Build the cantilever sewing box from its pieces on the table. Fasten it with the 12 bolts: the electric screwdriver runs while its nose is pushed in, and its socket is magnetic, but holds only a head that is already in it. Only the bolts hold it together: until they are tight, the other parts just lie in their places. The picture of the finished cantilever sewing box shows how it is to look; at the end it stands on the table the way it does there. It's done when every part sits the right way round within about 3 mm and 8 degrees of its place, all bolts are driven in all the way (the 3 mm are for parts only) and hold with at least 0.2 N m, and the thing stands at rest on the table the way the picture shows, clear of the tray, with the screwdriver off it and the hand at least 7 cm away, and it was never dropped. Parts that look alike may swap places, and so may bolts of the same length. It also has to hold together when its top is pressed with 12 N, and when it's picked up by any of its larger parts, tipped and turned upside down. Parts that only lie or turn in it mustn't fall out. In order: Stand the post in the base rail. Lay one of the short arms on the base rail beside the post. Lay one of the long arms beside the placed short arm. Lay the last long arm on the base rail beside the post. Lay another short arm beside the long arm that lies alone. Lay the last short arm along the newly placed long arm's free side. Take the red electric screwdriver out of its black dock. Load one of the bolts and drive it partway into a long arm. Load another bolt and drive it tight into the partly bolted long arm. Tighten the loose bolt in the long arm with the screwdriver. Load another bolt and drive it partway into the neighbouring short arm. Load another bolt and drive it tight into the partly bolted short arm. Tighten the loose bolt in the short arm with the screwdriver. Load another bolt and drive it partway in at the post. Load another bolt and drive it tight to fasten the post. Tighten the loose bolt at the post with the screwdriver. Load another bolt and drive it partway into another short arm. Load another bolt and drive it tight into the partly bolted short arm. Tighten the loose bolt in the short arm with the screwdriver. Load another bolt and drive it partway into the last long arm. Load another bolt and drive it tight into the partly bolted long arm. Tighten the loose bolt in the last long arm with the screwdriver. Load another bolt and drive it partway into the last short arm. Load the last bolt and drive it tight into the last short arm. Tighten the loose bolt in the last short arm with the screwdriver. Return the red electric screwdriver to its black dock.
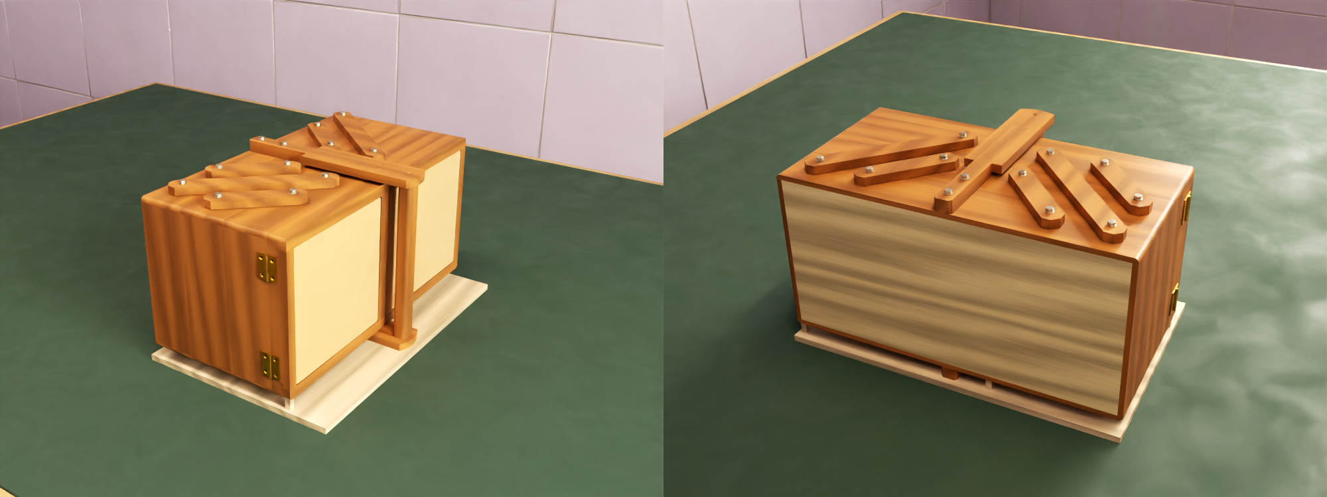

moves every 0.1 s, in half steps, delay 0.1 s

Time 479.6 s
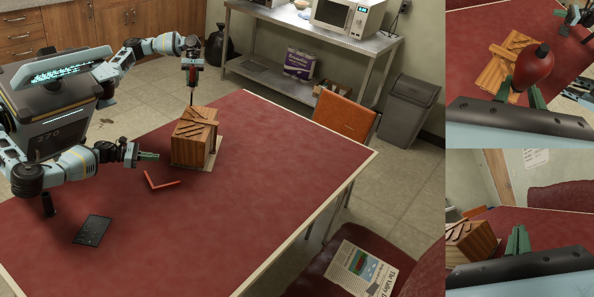C536 R457743560599511507507500400002e357724495 L482721678505570429400500493033e405699725

hold
hold
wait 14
L501504496
L501496496
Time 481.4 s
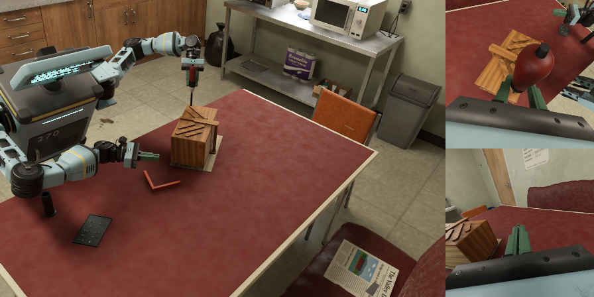C536 R457743560599511507507500400002e357724495 L482721678504570429400500494033e405699725

L501488496
L503480499
L502464494
L503456482501502503500
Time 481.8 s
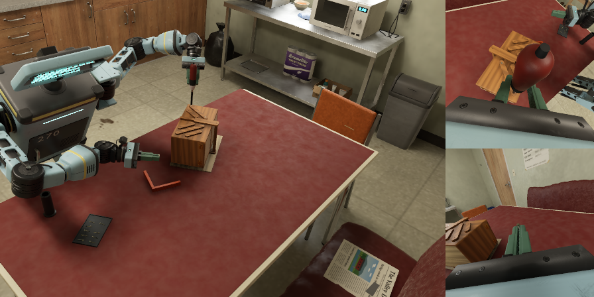C536 R457743560599511507507500400002e357724495 L482718678503571430400499494033e406699724

L510458461504504506500
L517470434508504507500
L517482415512506509500
L514490407512506509500
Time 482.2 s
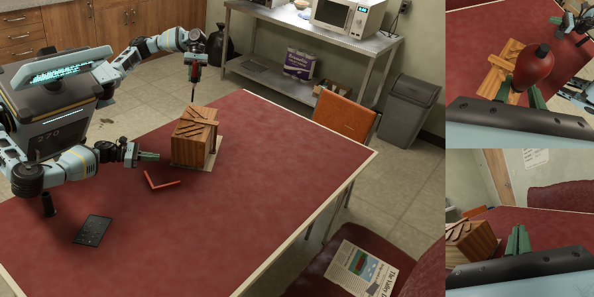C536 R457743560599511507507500400002e357724495 L485710667498574433400495497033e413696721

L512496406511504506500
L508496405511504504500
L506496404509504504500
L504498405508504501500
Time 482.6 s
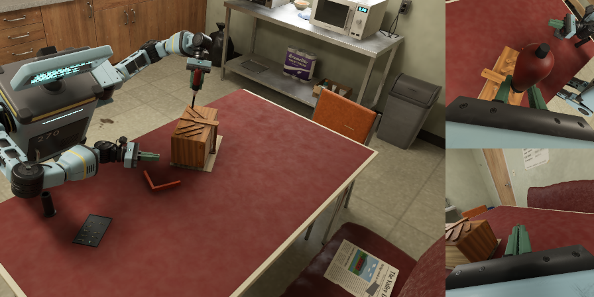C536 R457743560599511507507500400002e357724495 L487710646492580441401490500033e428697714

L499496406509502499500
L494494404507500498500e588576420
L491494405503500497500
L487492403501500496500e566548410
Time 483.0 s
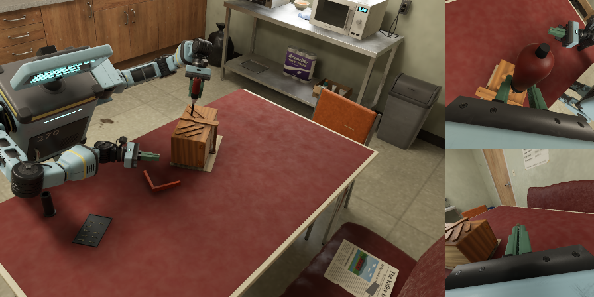C536 R457743560599511507507500400002e357724495 L487709625492584446400490500033e447710700

L483490404501500496500e549520422
L477486408500500494500
L472486410498498493500e532500437
L471490408498498495500e525492445
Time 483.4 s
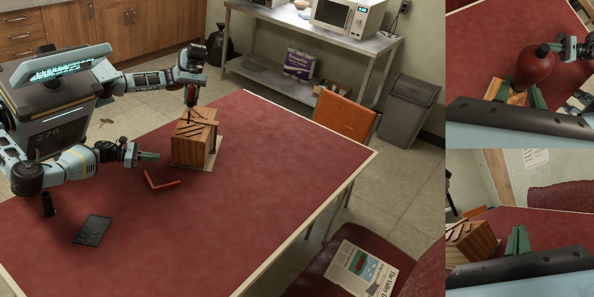C536 R457743560599511507507500400002e357724495 L483707605496585447400494499033e458716682

L469486407494498493500
L466482410491496495500
L461488411489496496500e517498442
L454484412487496495500
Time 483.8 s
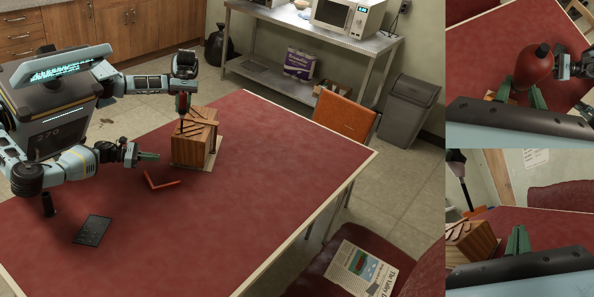C536 R457743560599511507507500400002e357724495 L476705584500583444400498497033e464715669

L448484416486496497500
L443484419484496498500
L443492425482498497500
L445506436483498500500
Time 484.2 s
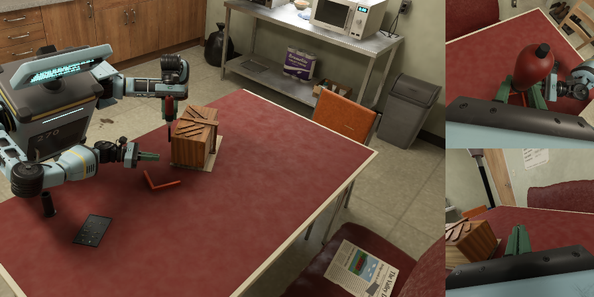C536 R457743560599511507507500400002e357724495 L464702565504576435400501494033e466715656

L457520456487498501500
L481526478
L496524494496500500500
hold
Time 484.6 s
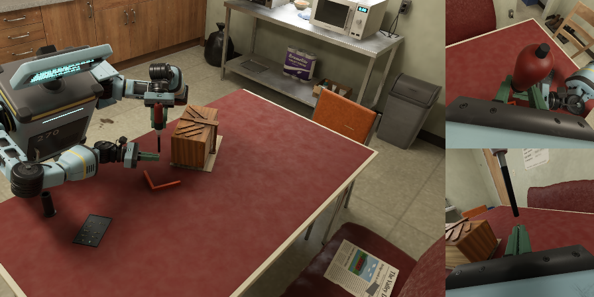C536 R457743560599511507507500400002e357724495 L457706557505571430400500493033e467719651

L501502503500500500500
L500498500
hold
hold
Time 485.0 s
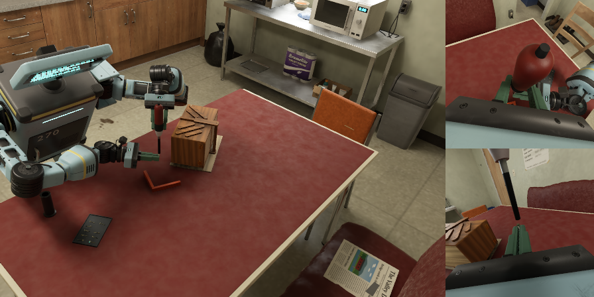C536 R457743560599511507507500400002e357724495 L457707557505570429400500493033e466721652

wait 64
R500498500
R501492498
R501486498
R501486498
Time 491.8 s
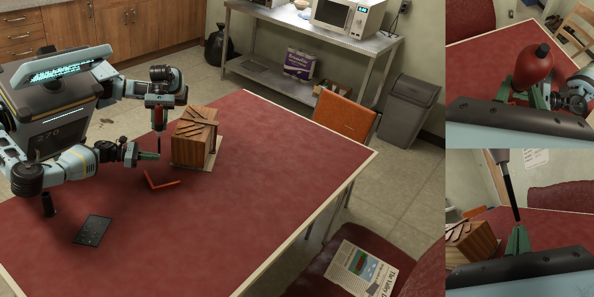C536 R457742559599511507507500400002e357724495 L457707557505570429400500493033e466720652

R501488498
R500490500
R502486501
R503484499
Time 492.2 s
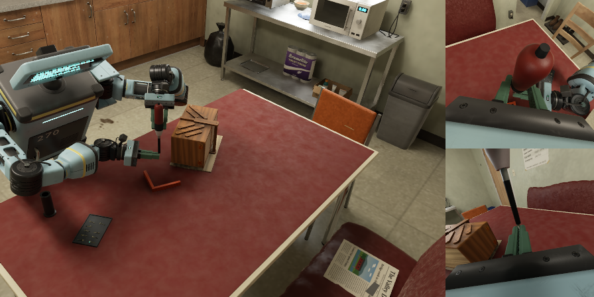C536 R457740559599511507507500400002e357722494 L457707557505570429400500493033e467720652

R503484499
R500488500
hold
R497494501
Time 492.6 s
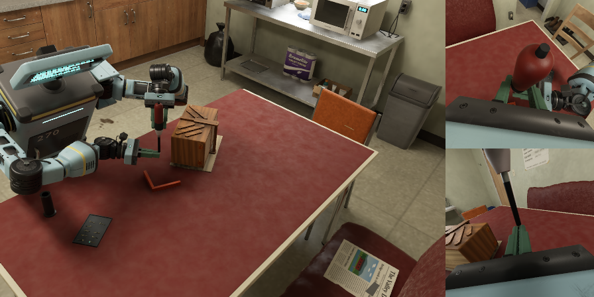C536 R457739559599512507507500400002e357720494 L457706557505570428400500493032e467720652

R496496500
R498496499
hold
R502500501
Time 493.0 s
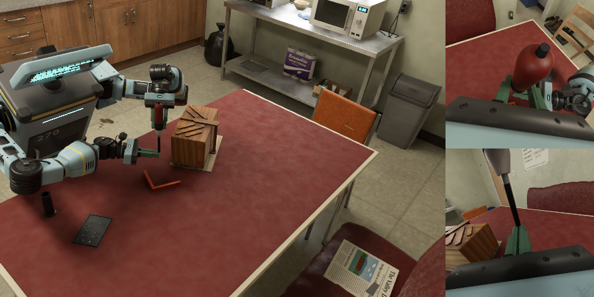C536 R457738559599511507507500400002e357720494 L457706557505570429400499493033e467720652

R501504503
R501506503
R499506502
hold
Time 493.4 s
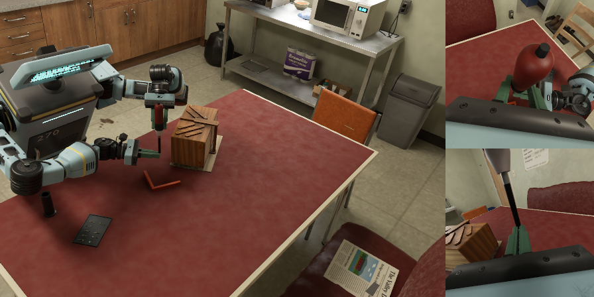C536 R457739559599511507507500400002e357721494 L457707557505570429400500493033e467720652

R500502500
hold
hold
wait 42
R500500500500500500514
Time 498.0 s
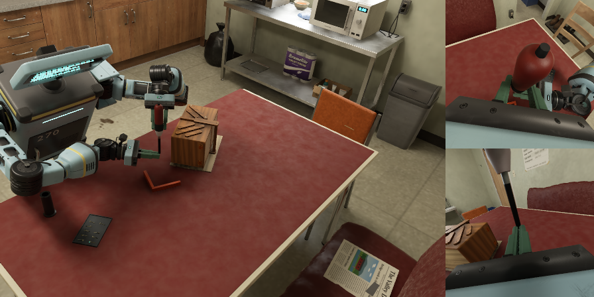C536 R457740559599511507507500400002e357722494 L457707557505571429400500493033e467720652

R500500500500500500509
hold
hold
hold
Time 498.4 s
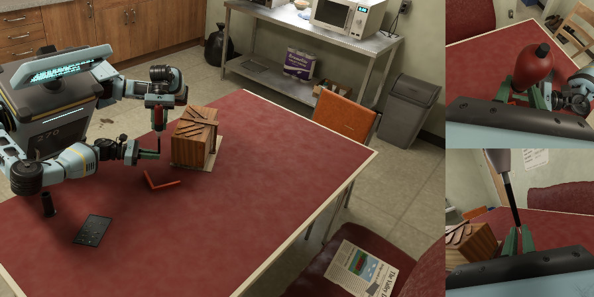C536 R457740559599511507507500400011e357722495 L457707557505570429400500493033e467720652

R489504500
R477508500
R457518488500500511500 L499490502
R437528474503502527500e468464465 L501476503
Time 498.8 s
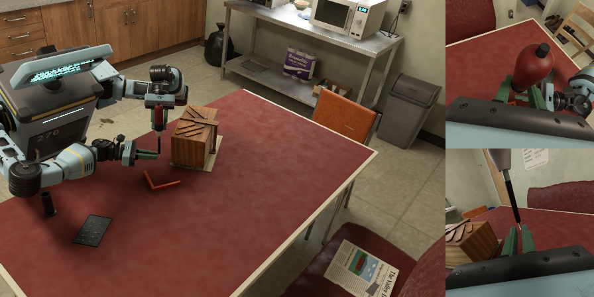C536 R454741559599512507507500400011e356723494 L457707557505570429400500493033e467720652

R430532459505502538500 L505462521e502476511
R430538448506502547500 L511458549
R432540438505504549500 L515458574
R432546430504504551500 L516468587
